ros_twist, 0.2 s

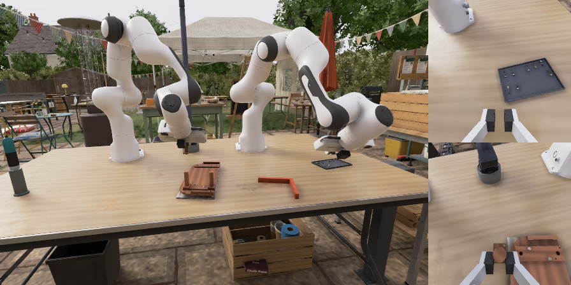R 318 -31 132, -70 15 -69, 25 97 -5, 14. L 474 576 92, -76 -4 -65, 5 99 -11, 11. Camera 1301 -38 380, -96 13 -25, 14 99 -3

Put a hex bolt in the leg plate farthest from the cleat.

right_twist: {linear: {x: 0.033, y: 0.215, z: -0.009}, angular: {x: 0.17, y: 0.10, z: 0.06}}
right_gripper: {position: 0.000}
left_twist: {linear: {x: -0.028, y: 0.117, z: -0.096}, angular: {x: 0.37, y: 0.05, z: 0.41}}
left_gripper: {position: 0.011}
